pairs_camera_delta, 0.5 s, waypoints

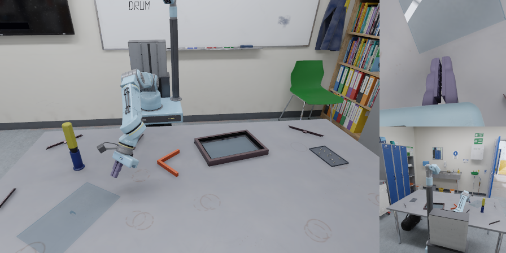R -293 183 888, -37 93 -5, -80 -29 53, 3. Base. Camera 1414, 0 -88 -48

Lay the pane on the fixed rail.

position x=+23 y=+48 z=-42 rotation rx=-3.7 ry=-12.9 rz=-5.0 grip=+4 | base forward=+0 left=+0 turn_left=+0.0
